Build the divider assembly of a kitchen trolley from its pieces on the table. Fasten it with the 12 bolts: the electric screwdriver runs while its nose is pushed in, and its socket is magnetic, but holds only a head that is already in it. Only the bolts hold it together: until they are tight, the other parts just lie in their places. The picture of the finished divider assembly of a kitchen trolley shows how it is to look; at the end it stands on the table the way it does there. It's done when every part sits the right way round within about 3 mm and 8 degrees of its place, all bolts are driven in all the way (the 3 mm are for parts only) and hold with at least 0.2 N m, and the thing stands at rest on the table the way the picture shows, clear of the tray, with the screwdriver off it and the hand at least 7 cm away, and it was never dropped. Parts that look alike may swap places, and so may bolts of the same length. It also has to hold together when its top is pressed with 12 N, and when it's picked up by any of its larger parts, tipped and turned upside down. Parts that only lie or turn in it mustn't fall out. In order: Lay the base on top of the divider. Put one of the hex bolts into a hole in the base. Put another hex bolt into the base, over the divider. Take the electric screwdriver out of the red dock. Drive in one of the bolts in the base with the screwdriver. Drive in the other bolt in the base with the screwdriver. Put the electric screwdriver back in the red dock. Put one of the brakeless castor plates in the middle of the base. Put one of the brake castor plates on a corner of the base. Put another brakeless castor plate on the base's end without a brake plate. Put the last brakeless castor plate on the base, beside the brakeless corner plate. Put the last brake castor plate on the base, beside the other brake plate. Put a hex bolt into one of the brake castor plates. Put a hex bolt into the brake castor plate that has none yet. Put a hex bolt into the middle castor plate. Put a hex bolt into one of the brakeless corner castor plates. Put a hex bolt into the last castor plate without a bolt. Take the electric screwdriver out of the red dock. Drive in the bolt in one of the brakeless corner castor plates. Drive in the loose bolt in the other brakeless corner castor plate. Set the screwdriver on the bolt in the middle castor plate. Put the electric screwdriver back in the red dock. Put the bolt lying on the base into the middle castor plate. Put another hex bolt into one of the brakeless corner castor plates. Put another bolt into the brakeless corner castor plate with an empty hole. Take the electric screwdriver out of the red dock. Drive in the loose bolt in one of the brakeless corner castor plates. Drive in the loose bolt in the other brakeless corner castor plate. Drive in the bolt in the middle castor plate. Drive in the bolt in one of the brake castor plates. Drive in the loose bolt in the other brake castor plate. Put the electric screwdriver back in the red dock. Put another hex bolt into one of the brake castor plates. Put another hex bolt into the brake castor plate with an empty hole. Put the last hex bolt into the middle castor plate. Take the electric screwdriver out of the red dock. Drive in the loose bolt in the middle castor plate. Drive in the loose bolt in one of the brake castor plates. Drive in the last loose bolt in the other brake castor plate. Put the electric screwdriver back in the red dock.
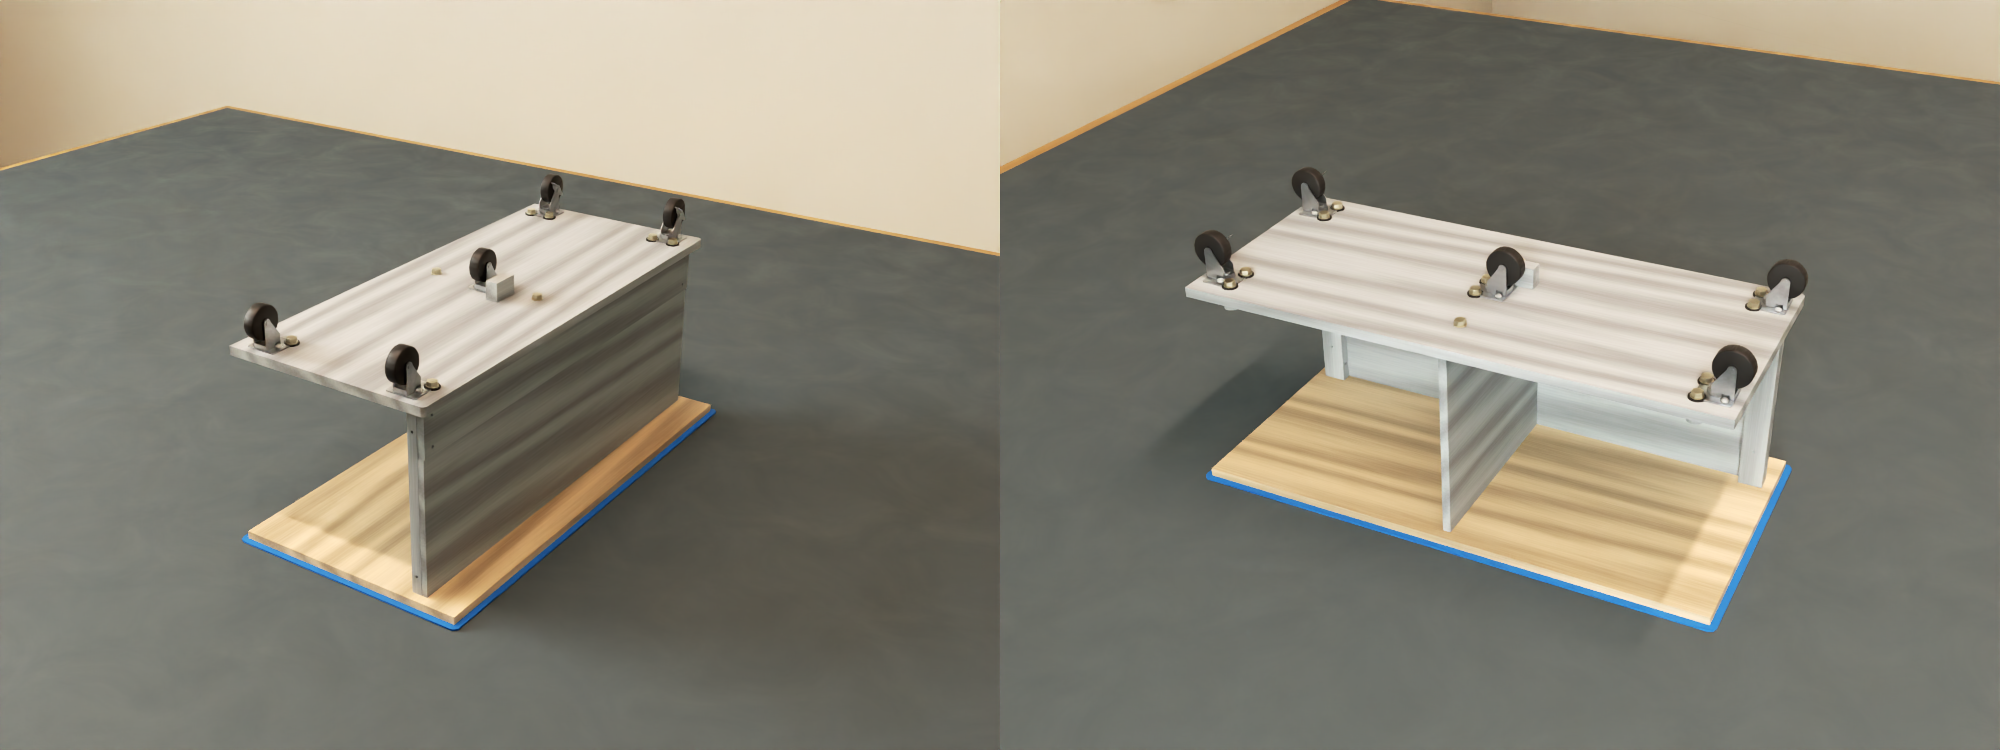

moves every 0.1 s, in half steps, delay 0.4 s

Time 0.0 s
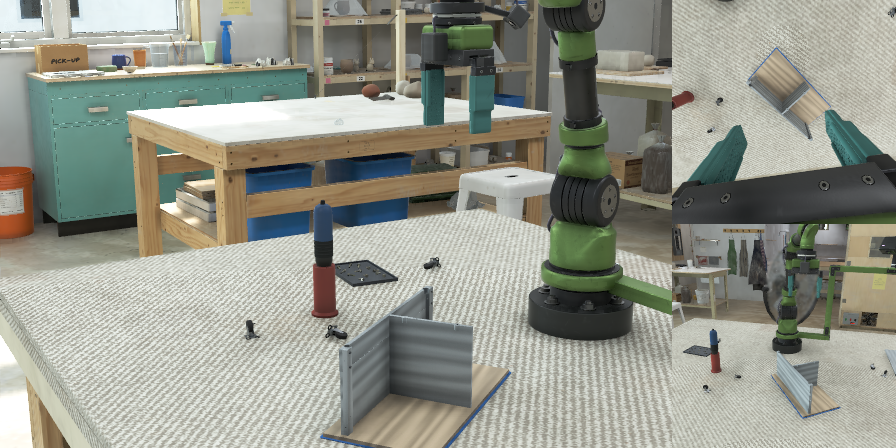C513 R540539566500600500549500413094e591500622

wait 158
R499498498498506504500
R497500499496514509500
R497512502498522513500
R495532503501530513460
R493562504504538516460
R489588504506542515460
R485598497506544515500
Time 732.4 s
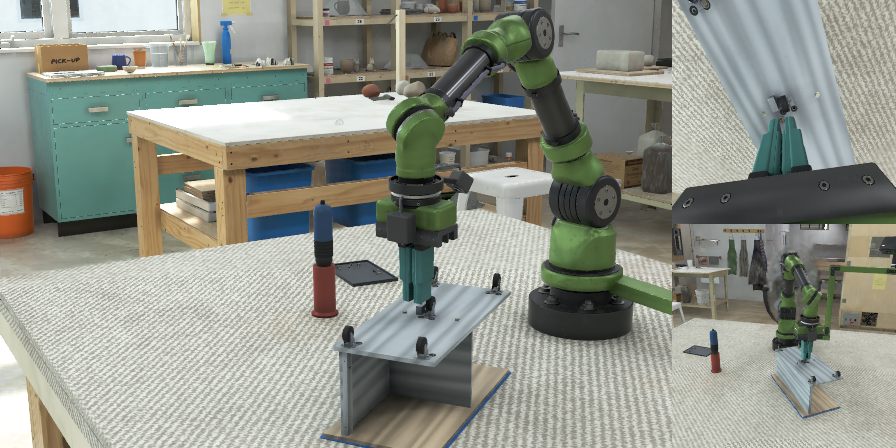C513 R526593551501600505580502441006e569511608

R499508498
R500506500
R500504500
R500504500499500498500
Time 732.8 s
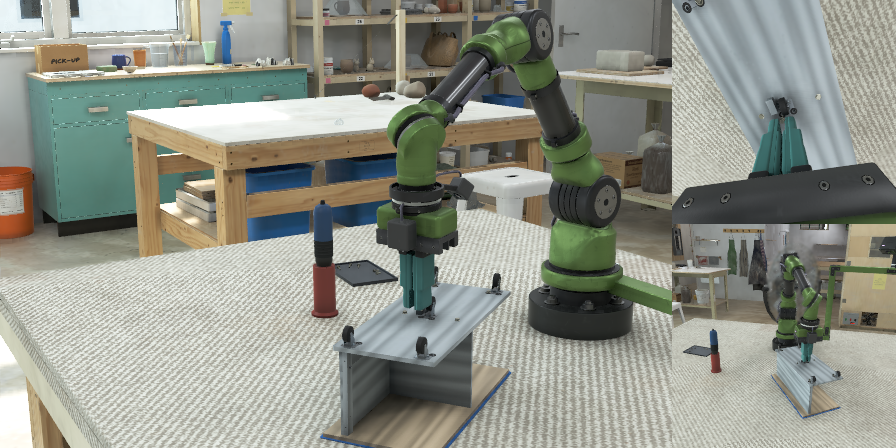C513 R527595551501600505580502441006e569511607

hold
R500502500
R498502501
R498504501
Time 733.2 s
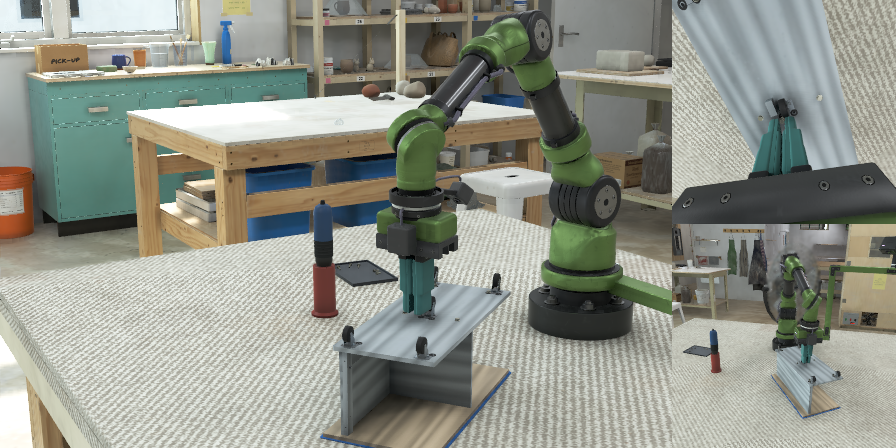C513 R527597551502600505580502441006e568511607

hold
R500502500
hold
hold
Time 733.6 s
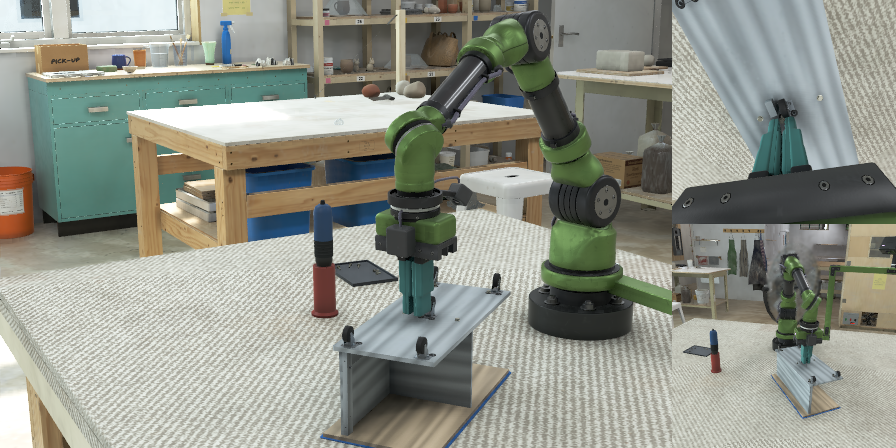C513 R526597551502600505581501441006e568512607

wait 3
R500502500
R499502498
R499502498
R499502498
R499504498
R500504500
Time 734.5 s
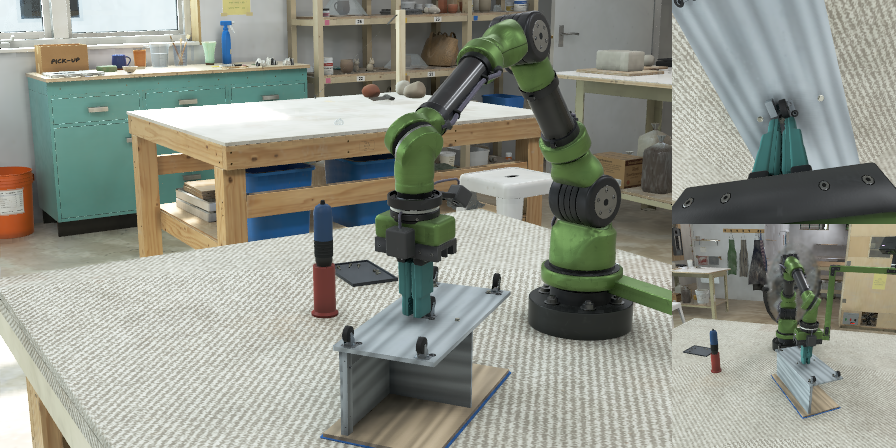C513 R526598551502600505580501441006e568512607

R500504500
hold
R500502500
hold
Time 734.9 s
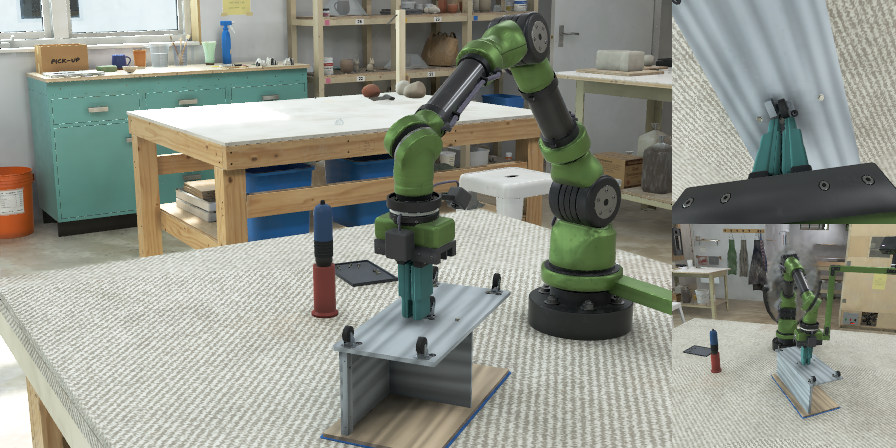C513 R526598551502600505580501441006e567512606

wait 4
R504502502
hold
R502502503
R500502504
R498502504
R498502501
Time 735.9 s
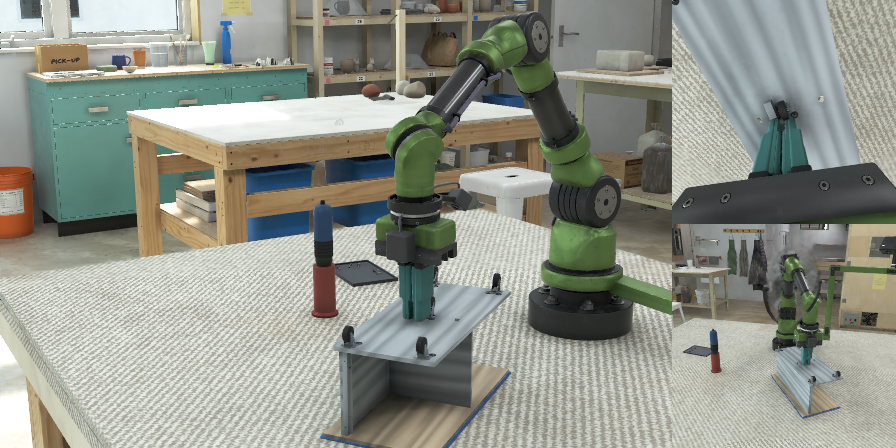C513 R526599551502600505581501441006e567512606

R497502499
R499502498
R502502499
R503502501
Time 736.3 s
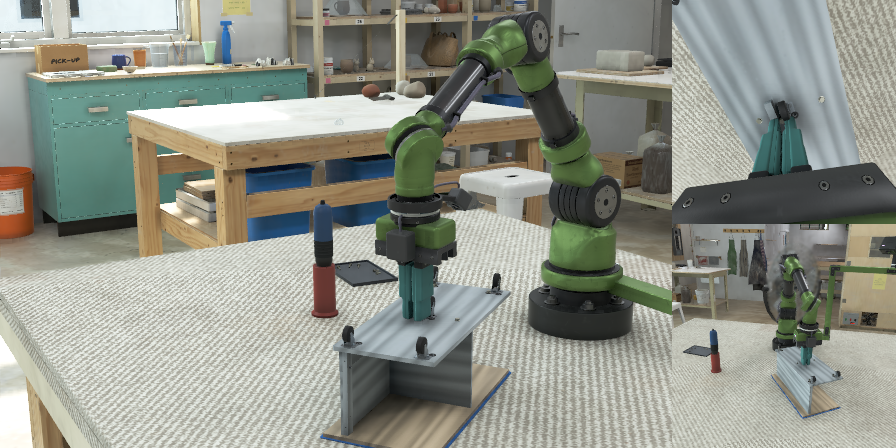C513 R526599551502600504581501441006e568512607

hold
R502502503
hold
R499504503
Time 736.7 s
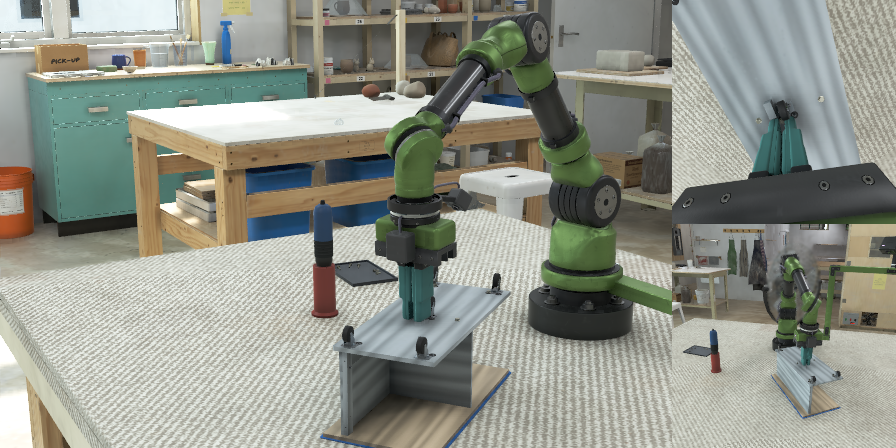C513 R526599551502600505580501441006e567512606

hold
R498504501
hold
hold
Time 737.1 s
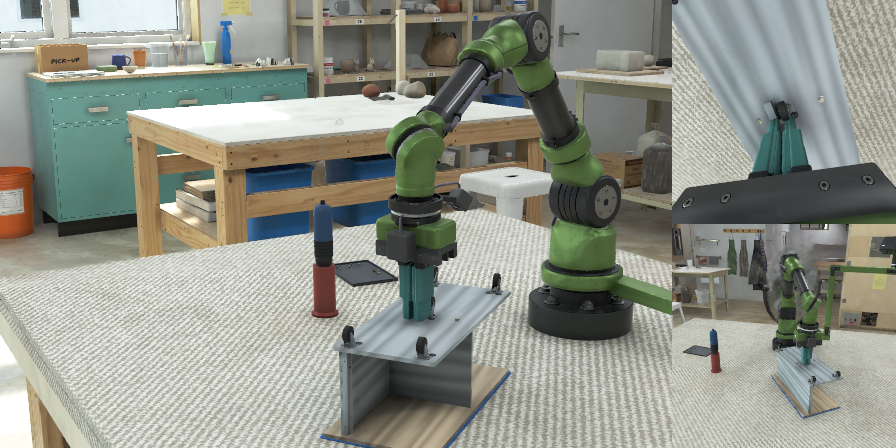C513 R526599551502600504581501441006e568512607

R501504502
hold
hold
hold
hold
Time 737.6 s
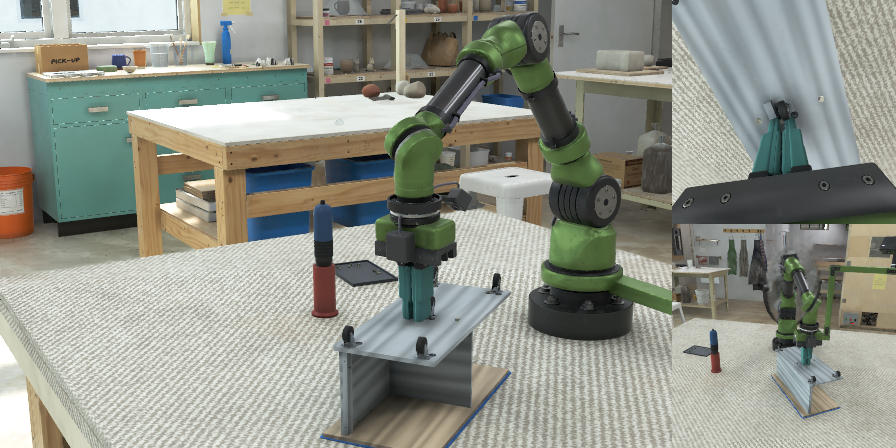C513 R526599551502600505580501441006e567512606

hold
hold
R500502500
R500502500500500500515
R500502500500500500506
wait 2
R500500500
R500494500
R500490500
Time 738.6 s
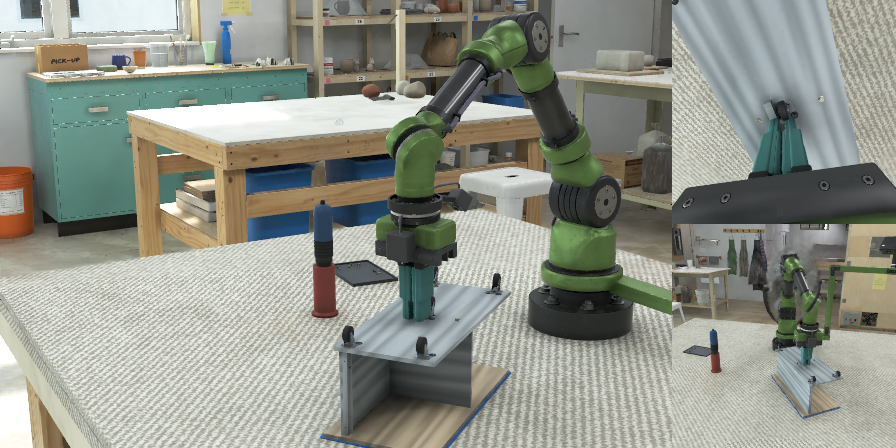C513 R526599551502600505580501441006e567512606

R498486501
R498482501
R500474500
R502472499
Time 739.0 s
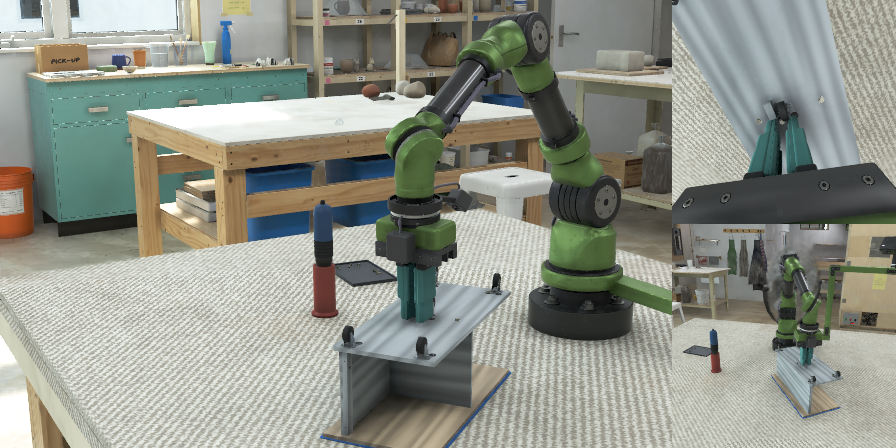C513 R527599551502600505580501441012e567512606

R500480500
hold
hold
hold
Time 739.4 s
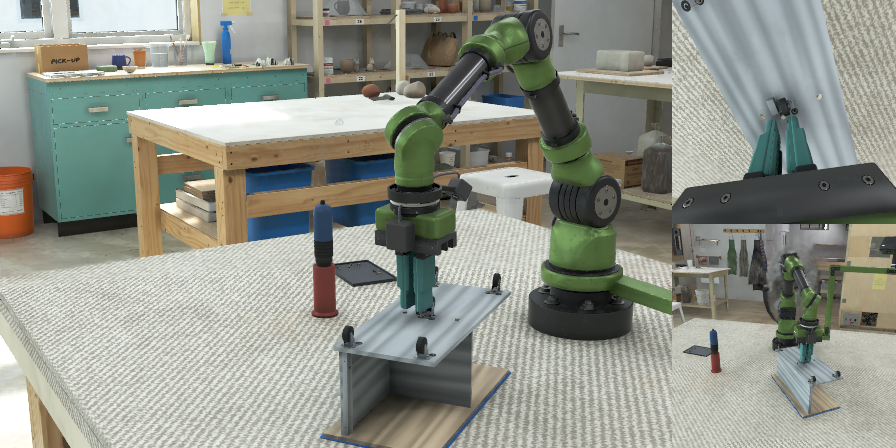C513 R526595551502600505580501441012e569511607

hold
hold
hold
hold
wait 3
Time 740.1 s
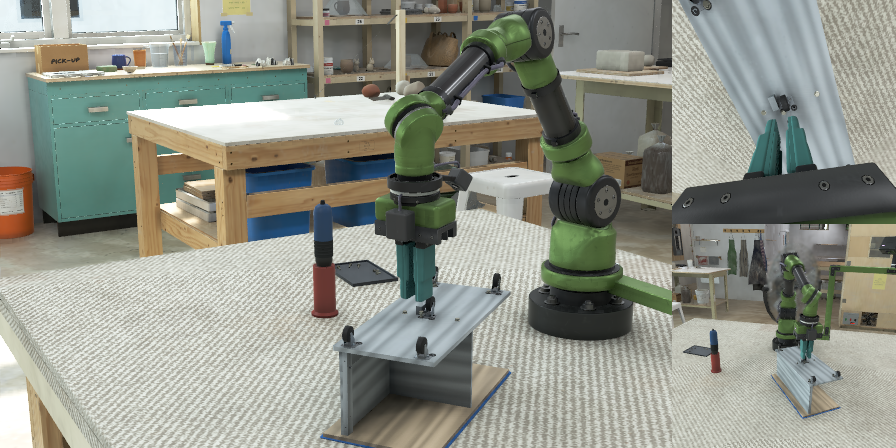C513 R526592551502600505580501441012e569511608

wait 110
R501492506500502500500
R501480518498508501500
R504466535498516501500
R506452552497524499500
R508444567496530500500
R508444578497538502500
R508450587501546502500
R507462597503550501500
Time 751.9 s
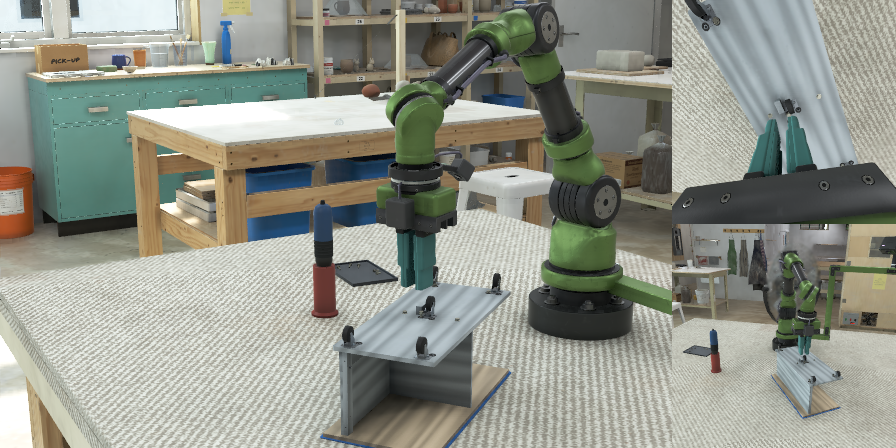C513 R527588555502600504577501436012e572508611

R505478605504554502500
R502492609506558503500
R500506608511560503500
R498518609514560504500
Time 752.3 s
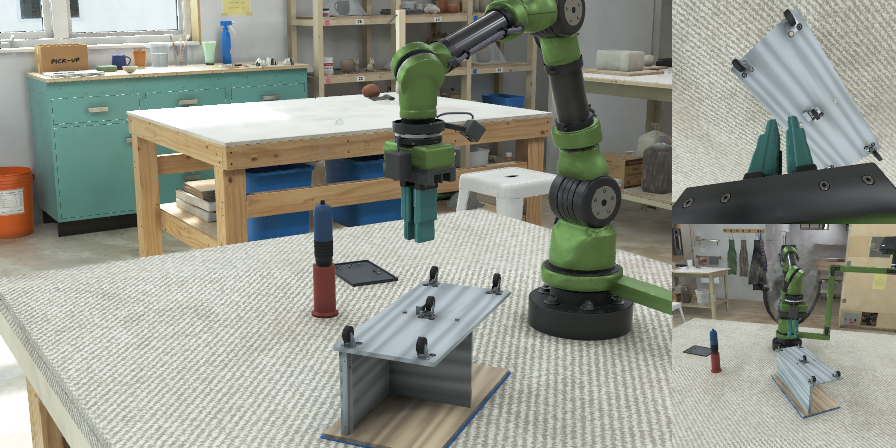C513 R529576572501600501555500417012e585502622

R498526609516560504500
R499532607517560506500
R496534606518558508500
R494532607521558509500
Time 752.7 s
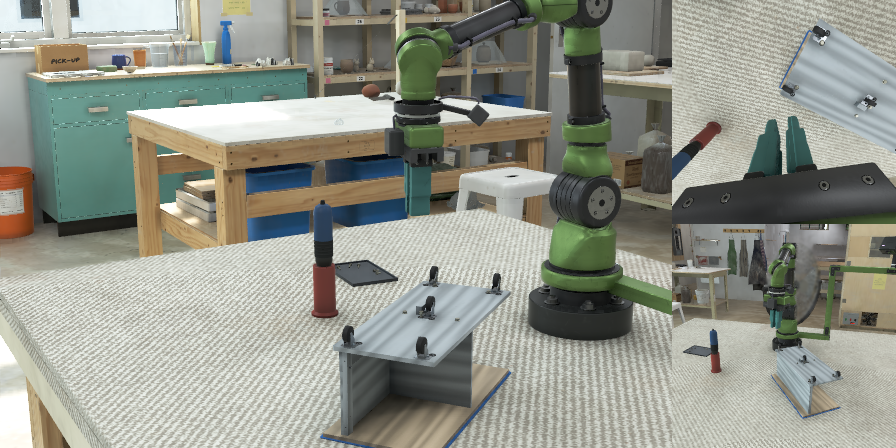C513 R530574595500600505515504401012e596499630

R496528606522558510500
R498526605523556512500
R499524607524556514500
R497522608525556516500
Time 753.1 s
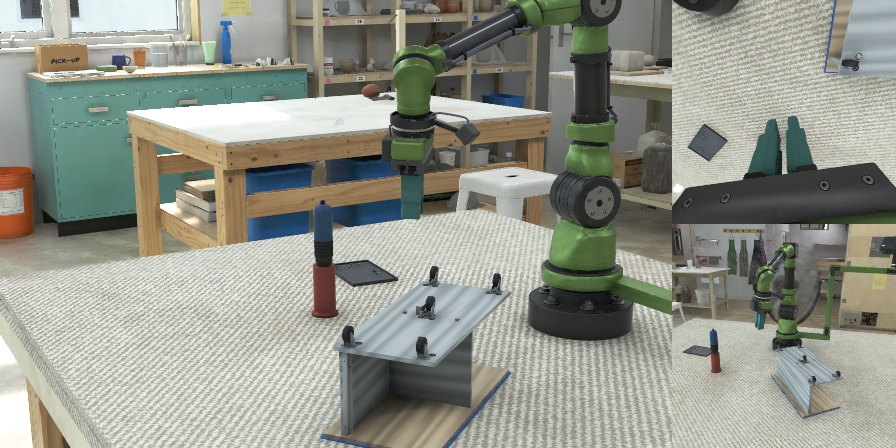C513 R529580619500599517469516406012e599499632

R494522607525552516500
R494524607523550517500
R492530606523548517500
R490536603521546516500
